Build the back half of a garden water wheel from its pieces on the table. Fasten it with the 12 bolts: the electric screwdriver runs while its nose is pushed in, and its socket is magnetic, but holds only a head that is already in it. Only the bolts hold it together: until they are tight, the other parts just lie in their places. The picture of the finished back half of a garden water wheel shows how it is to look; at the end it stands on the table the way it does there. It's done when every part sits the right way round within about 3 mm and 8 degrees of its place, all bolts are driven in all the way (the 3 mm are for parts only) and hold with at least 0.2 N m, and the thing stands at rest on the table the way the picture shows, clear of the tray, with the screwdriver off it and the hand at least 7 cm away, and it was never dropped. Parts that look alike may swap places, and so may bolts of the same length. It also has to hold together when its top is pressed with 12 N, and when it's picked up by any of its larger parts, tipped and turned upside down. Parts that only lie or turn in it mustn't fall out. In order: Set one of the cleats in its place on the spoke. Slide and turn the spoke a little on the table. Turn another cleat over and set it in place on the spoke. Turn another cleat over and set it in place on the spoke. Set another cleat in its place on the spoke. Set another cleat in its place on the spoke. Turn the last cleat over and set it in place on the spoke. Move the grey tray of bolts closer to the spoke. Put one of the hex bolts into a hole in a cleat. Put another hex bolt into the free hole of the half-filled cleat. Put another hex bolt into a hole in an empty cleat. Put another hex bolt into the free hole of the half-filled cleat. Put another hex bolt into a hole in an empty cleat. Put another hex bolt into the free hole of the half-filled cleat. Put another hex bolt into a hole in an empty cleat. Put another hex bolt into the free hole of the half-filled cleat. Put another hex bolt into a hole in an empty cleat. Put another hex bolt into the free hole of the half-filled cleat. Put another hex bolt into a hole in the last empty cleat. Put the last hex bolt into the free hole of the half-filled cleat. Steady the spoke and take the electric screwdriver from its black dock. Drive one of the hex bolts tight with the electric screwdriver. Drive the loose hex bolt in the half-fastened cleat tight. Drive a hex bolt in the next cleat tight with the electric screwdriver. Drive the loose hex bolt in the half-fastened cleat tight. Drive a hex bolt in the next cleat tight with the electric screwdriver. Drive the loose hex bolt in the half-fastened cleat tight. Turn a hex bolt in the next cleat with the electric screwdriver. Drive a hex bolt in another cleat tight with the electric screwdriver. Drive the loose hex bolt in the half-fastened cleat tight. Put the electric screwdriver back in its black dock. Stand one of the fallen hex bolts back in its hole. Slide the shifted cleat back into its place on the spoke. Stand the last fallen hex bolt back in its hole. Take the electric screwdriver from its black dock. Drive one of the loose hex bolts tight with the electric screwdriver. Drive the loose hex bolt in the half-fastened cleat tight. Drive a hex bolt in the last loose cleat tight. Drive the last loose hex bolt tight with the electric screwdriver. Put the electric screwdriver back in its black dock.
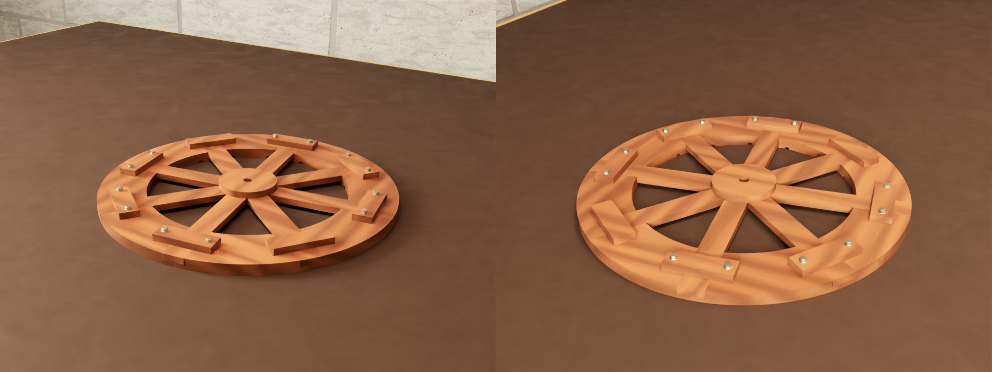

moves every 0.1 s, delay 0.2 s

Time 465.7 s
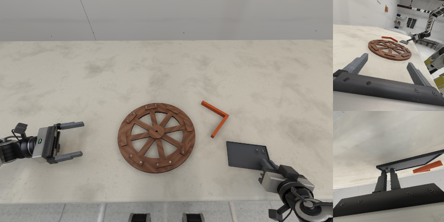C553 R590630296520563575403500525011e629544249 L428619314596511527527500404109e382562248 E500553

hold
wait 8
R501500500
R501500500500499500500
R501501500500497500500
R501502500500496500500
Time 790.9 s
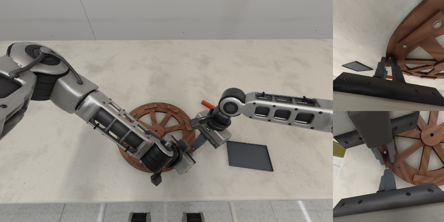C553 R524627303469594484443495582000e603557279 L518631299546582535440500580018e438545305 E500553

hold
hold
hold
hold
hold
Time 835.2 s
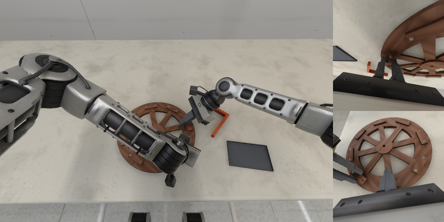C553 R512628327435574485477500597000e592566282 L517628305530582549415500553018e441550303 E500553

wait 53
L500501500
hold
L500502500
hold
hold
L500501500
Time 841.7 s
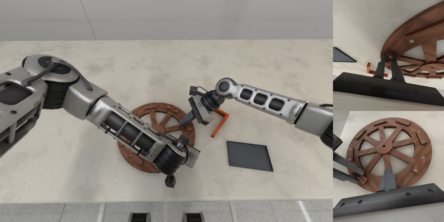C553 R512628327435574485477500597000e592566282 L517630305530582549415500553018e442550303 E500553

hold
hold
hold
hold
hold
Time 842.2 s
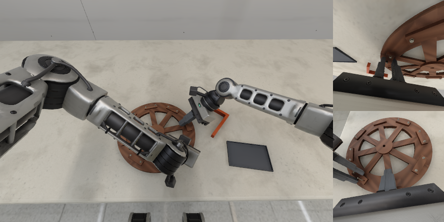C553 R512628327435574485477500597000e592566282 L517630305530582549415500553018e442550303 E500553

hold
hold
hold
hold
hold
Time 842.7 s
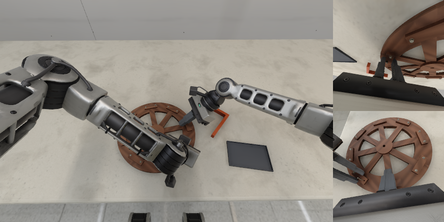C553 R512628327435574485477500597000e592566282 L517630305530582549415500553018e441550303 E500553

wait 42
L500501500
hold
L500502500
L501502500
L501502500
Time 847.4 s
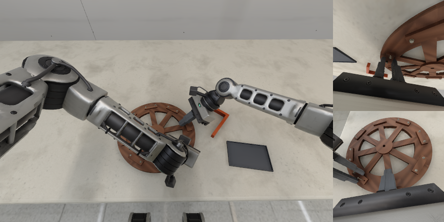C553 R512628327435574485477500597000e592566282 L517631306530582549415500553018e442550303 E500553

hold
L500501500
hold
hold
hold
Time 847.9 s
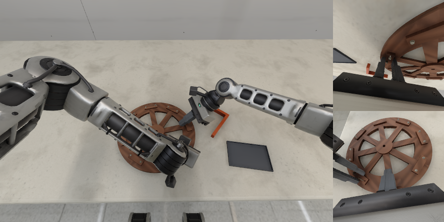C553 R512628327435574485477500597000e592566282 L517631305530582549415500553018e442551303 E500553

hold
hold
hold
hold
hold
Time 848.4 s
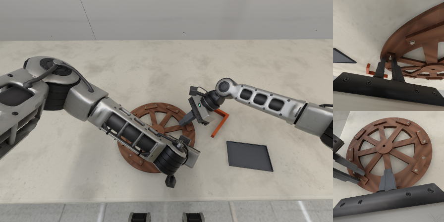C553 R512628327435574485477500597000e592566282 L517631305530582549415500553018e442551303 E500553

hold
hold
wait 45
L500501500500500500514
L500501500500500500510
hold
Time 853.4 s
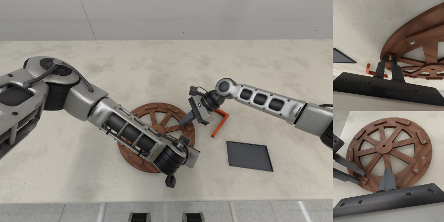C553 R512628327435574485477500597000e592566282 L517631305530582549415500553032e442551303 E500553

hold
L500499500
L500498500
L500494500
L500488500
L500486500
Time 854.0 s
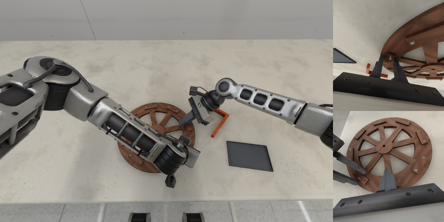C553 R512628327435574485477500597000e592566282 L517630305530582549415500553028e441550303 E500553

L500489501
L500493501
L499496501
hold
L500500500
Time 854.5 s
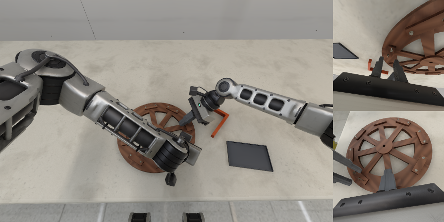C553 R512628327435574485477500597000e592566282 L517625306530582549415500553028e440547304 E500553

hold
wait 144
L500498500500501500500
L500497499501504500497
L500496499502509501507e499489503
L500495499503514502494
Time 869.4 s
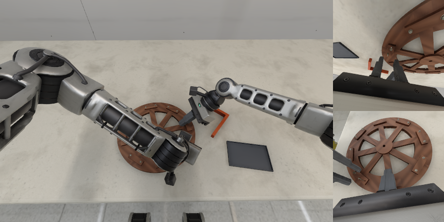C553 R512628327435574485477500597000e592566282 L517624305532581549416499555025e440547304 E500553

L500494499505519502500
L500495498508524502494
L500496499510528503500
L500496499512529503500e485493500
Re500497501 L499495498515528502500e480502497
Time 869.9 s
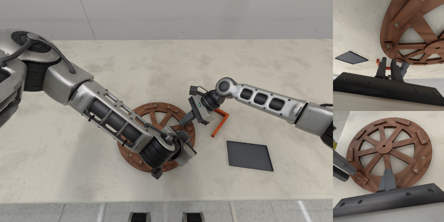C553 R512628327435574485477500597000e592566282 L517621305548577542449485585013e436538306 E500553

L499496497517526502500e478509495
L500497497518525503500e479513494
L500498498520523504503e481514493
L500496499523522504500e482516492
L500497498524520505496e486515493
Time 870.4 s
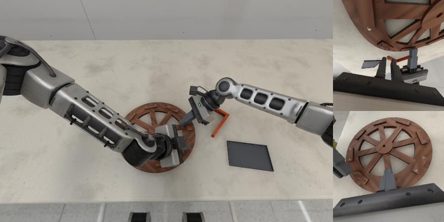C553 R512628327435575485477500597000e592565283 L516619303563567540490456589015e425542303 E500553

L499499497524518507500e489516493
L499498497525517508500e490517492
L499499497526515510500e493518492
L499500498526513512500e499515494
L500500498526512514500e502515494
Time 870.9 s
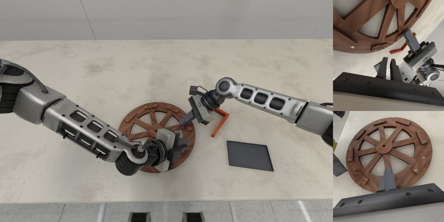C553 R512627327435575485477500597000e592565283 L516618302569556546526422556011e419551299 E500553

L500501498525510516500e506513497
L499501498524509518500e510511499
L499502498523509521500e512510499
L499502498521509522500e516507501
L500502498519508523500
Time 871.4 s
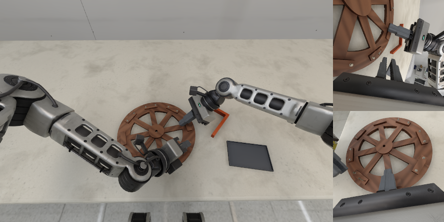C553 R512628327435574485477500597000e592565283 L515619301562553558559420509011e423558298 E500553

L500502498518508525500e526500506
L500502498516508527500e524501503
L500503498514508527500
L500503498512509527500
L499504499510508526500
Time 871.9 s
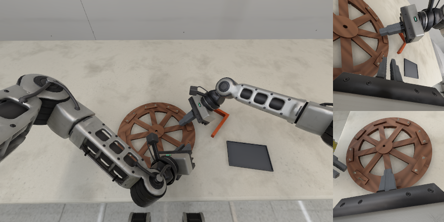C553 R512628327435575485477500597000e592565283 L515620300544559568589464473011e437558300 E500553

L499505499508507522500
L500505499505506517500
L500504500503504512500
L499504500502502506500
hold
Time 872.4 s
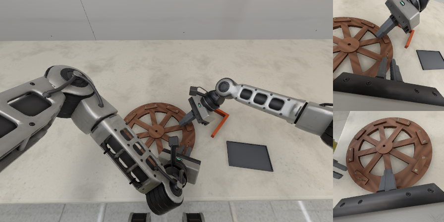C553 R512628327435574485477500597000e592566283 L515623299531563571592498461011e449555301 E500553

L500501500500500501500
hold
hold
hold
hold
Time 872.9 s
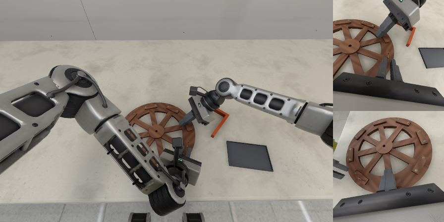C553 R512628327435574485477500597000e592566283 L515623299530563571592500461011e450555301 E500553

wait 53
L501501501
L501503503
L502505506
L504507509500499500500
L504508509
L504508508
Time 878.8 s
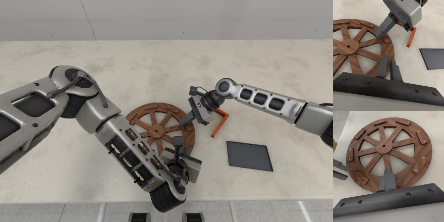C553 R512628327435575485477500597000e592566283 L516626303530563572592500462011e450555301 E500553

L503507507
L502505505e497505499
L502503503
L502503504e494507498
hold
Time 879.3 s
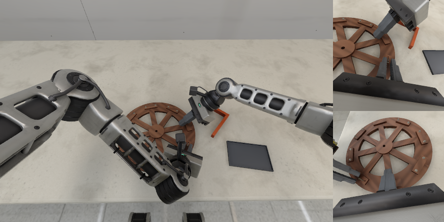C553 R512628327435574485477500597000e592566283 L517628305530563572592500462011e450557300 E500553

L500501502
hold
hold
L500500500500500500489
hold
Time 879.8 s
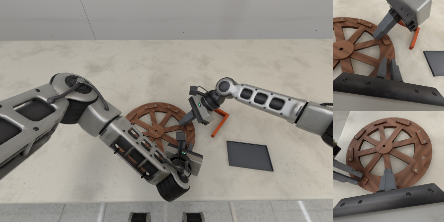C553 R512628327435574485477500597000e592566283 L518629306530563572592500462011e449558300 E500553

hold
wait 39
L500497500
L500493499
L500490499
L500490500
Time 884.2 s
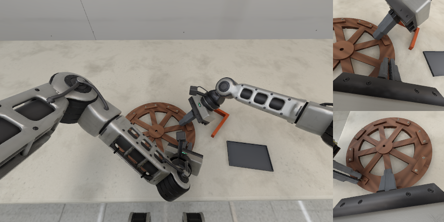C553 R512628327435574485477500597000e592566283 L518627306530563572592500461006e448557300 E500553

L500492500499499499500
L500495500
L500496501497496497500
L500495501494493495500
L500495500490490492500
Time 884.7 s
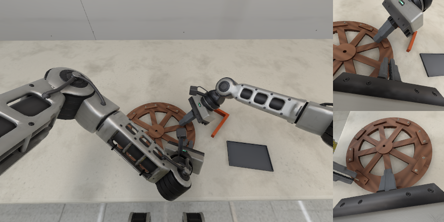C553 R512628327435574485477500597000e592566283 L518623306529565570594495466006e447556301 E500553

L499494500487487489500
L499495502484483487500
L500496502482480485500
L500497501482479485500
L500497501483479486500
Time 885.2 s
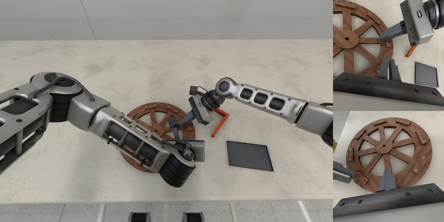C553 R512628327435574485477500597000e592566283 L518621307526576560596471496006e440559300 E500553

L500497501483478486500
L500498501483478486500
L499500502484478486500
L499500502484477486500
L500501501483477486500
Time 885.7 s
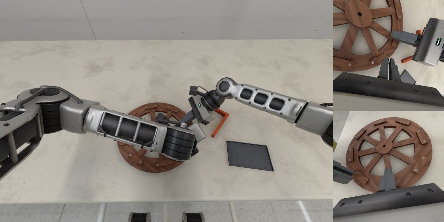C553 R512628327435574485477500597000e592566283 L518619307527587542572453551006e433565296 E500553

L500502501484477487500
L500502501484477487500
L500503501484477487500
L500503501484477487500e490510489
L500503501484477487500
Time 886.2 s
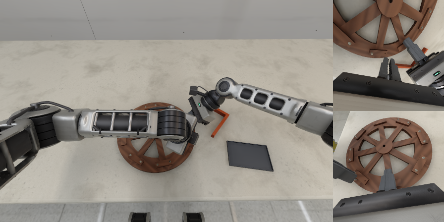C553 R512628327435574485477500597000e592566283 L518620308534590527529463588006e428573290 E500553

L500504501484477487500
L500505501484477487500
L500507501485480489500
L500509501487483491500
L500510501490487493500
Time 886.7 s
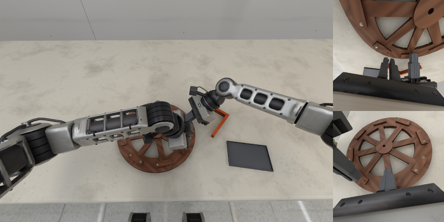C553 R512628327435574485477500597000e592566283 L518623309545588516484490598006e423580282 E500553

L500509500493491495500
L500507500497495498500
L499506500499498499500
hold
hold
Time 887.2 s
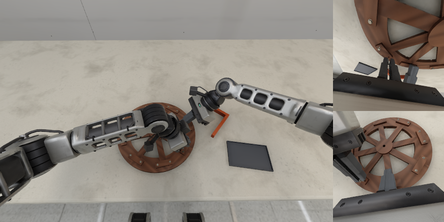C553 R512628327435574485477500597000e592566283 L518628309549586514471501596006e422583278 E500553

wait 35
L501501500
L501502500
L501502499500499500500
L500502499
L500502500500499500500
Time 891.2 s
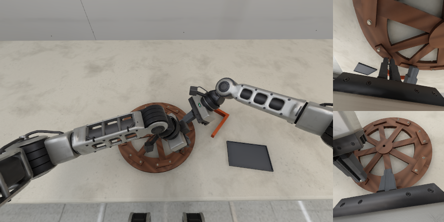C553 R512628327435574485477500597000e592566283 L518628309549586514471501596006e423583278 E500553

L500502500500498500500
hold
L500500500500498501500
L500500500500497501500
L500500500500497500500
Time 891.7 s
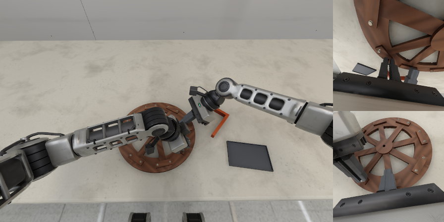C553 R512628327435574485477500597000e592566283 L518629309548586516468500595006e423584277 E500553

L500499500500497500500
L500499500500497500500
L501500500500497500500
L501501500500497500500
L500501500500497500500
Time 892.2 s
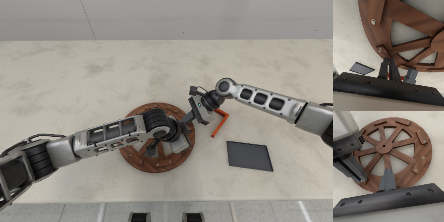C553 R512628327435574485477500597000e592566283 L518629309547586519463500593006e424585276 E500553

L500500500500497500500
L500500500500497500500
L500501500500497500500
L500501500500497500500
L499501499500498500500
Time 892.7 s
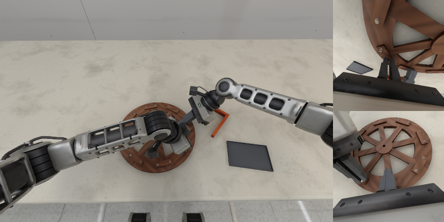C553 R512628327435574485477500597000e592566283 L518629309546586521458500591006e424586275 E500553

hold
L500502500499499500500
hold
hold
hold
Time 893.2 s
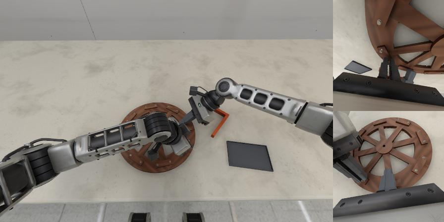C553 R512628327435574485477500597000e592566283 L518629308545586522455501589006e424586275 E500553

hold
hold
hold
L500500500501500500514
L500500500501500500505
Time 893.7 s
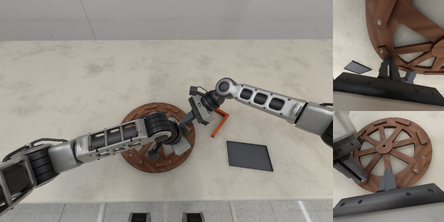C553 R512628327435574485477500597000e592566283 L518629308545586522455501589006e424586275 E500553

hold
hold
hold
L500499500
L500497500
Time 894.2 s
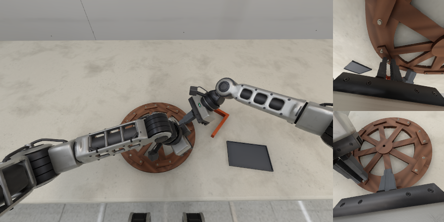C553 R512628327435574485477500597000e592566283 L518629308545586523455500589011e424587274 E500553

L499494500
L498492499
L499489499
L499488499
L499491500
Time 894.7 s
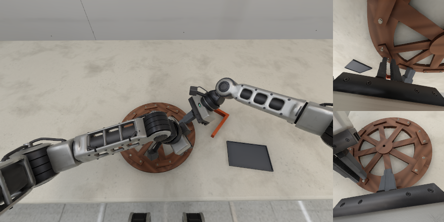C553 R512628327435574485477500597000e592566283 L517626308546586523455500589011e424586275 E500553

L499494500
hold
hold
hold
hold
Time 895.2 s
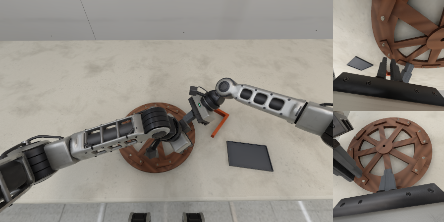C553 R512628327435574485477500597000e592566283 L517623308545586523455500589011e423585276 E500553

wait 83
L500497500
L499494500
L498489500500501500500
L494484500499501501504
L485480500499501502500
L476477499500502503506
